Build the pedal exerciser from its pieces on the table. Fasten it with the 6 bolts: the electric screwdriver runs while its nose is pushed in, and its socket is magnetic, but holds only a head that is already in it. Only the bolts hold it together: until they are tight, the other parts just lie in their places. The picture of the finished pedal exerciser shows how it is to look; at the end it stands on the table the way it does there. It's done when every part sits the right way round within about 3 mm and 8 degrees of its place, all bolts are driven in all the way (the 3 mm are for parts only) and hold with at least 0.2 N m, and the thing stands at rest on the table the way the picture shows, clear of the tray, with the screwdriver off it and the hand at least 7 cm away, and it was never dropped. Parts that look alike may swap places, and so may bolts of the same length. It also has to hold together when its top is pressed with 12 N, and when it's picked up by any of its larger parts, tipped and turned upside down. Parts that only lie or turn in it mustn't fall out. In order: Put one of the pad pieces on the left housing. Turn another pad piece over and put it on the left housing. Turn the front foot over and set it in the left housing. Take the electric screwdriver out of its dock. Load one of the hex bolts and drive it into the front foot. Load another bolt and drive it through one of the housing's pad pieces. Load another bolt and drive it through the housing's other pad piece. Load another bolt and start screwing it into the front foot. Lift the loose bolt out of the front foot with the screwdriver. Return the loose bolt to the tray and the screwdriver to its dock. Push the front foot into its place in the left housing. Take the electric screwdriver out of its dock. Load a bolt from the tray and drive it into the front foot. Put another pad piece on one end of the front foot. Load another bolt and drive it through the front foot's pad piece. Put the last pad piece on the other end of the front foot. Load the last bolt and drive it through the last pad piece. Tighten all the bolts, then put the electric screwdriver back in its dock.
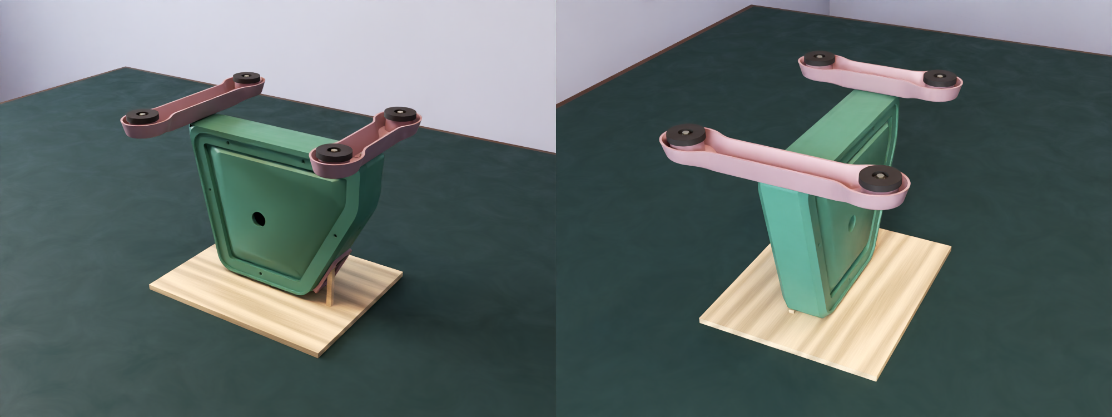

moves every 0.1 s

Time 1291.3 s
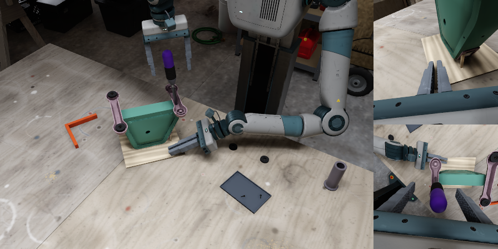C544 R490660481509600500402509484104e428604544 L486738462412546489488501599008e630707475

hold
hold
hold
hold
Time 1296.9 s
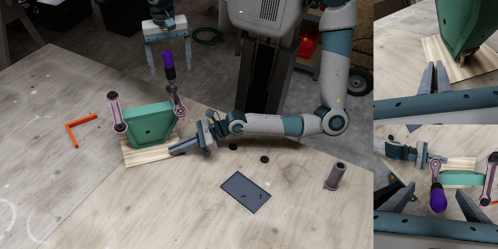C544 R490660481509600500402509484104e428604544 L486738462412546489488501599008e630707475

hold
hold
hold
hold
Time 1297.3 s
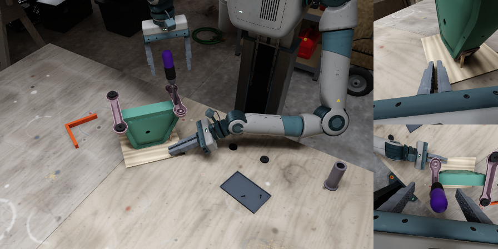C544 R490660481509600500402509484104e428604544 L486738462412546489488501599008e630707475

hold
hold
hold
hold
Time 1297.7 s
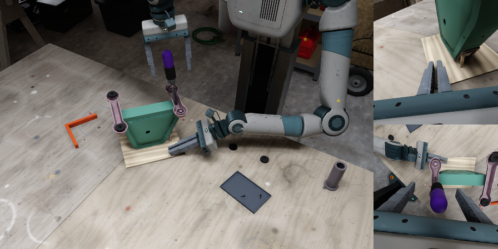C544 R490660481509600500402509484104e428604544 L486738462412546489488501599008e630707475

hold
hold
hold
hold
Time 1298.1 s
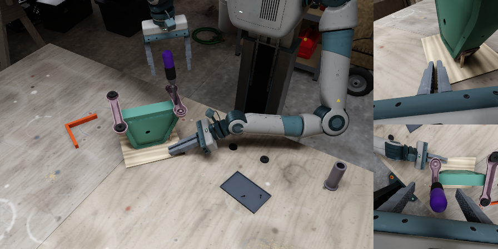C544 R490660481509600500402509484104e428604544 L486738462412546489488501599008e630707475

hold
hold
hold
hold
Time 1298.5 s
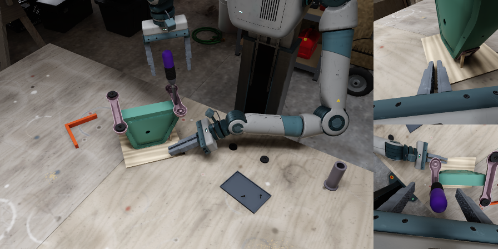C544 R490660481509600500402509484104e428604544 L486738462412546489488501599008e630707475

hold
hold
hold
hold
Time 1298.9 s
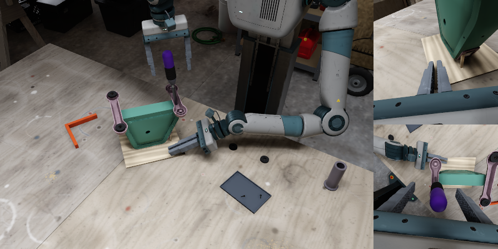C544 R490660481509600500402509484104e428604544 L486738462412546489488501599008e630707475

hold
hold
hold
hold
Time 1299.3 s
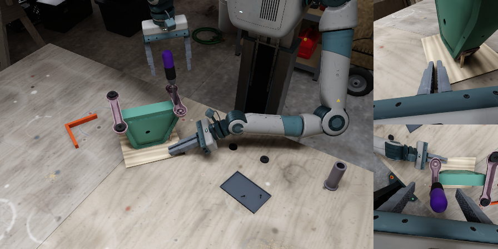C544 R490660481509600500402509484104e428604544 L486738462412546489488501599008e630707475

hold
hold
hold
hold
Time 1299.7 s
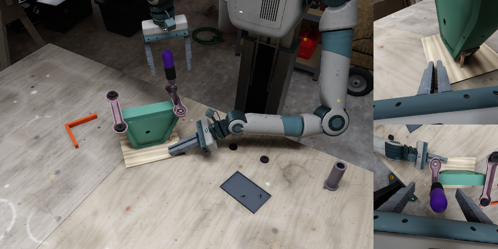C544 R490660481509600500402509484104e428604544 L486738462412546489488501599008e630707475

hold
hold
hold
hold
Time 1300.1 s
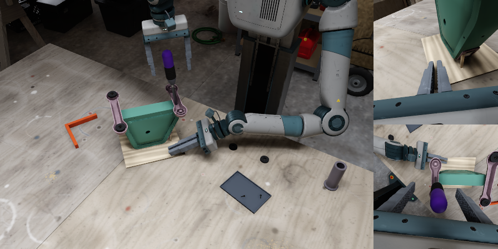C544 R490660481509600500402509484104e428604544 L486738462412546489488501599008e630707475

hold
hold
hold
hold
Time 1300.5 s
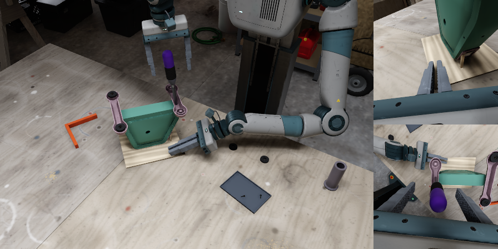C544 R490660481509600500402509484104e428604544 L486738462412546489488501599008e630707475

hold
hold
hold
hold
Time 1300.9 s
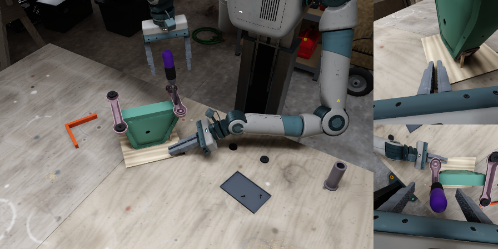C544 R490660481509600500402509484104e428604544 L486738462412546489488501599008e630707475

hold
hold
hold
hold
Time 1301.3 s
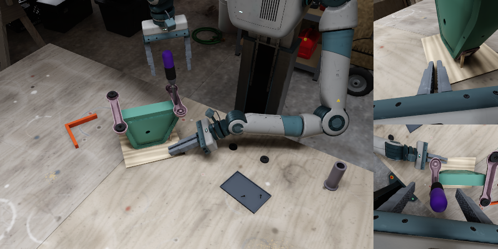C544 R490660481509600500402509484104e428604544 L486738462412546489488501599008e630707475

hold
hold
hold
hold
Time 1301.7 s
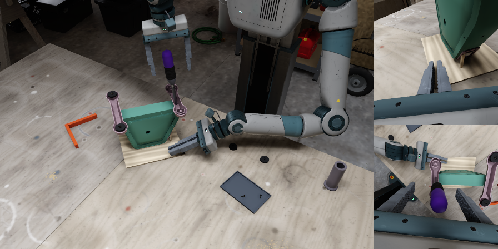C544 R490660481509600500402509484104e428604544 L486738462412546489488501599008e630707475

hold
hold
hold
hold
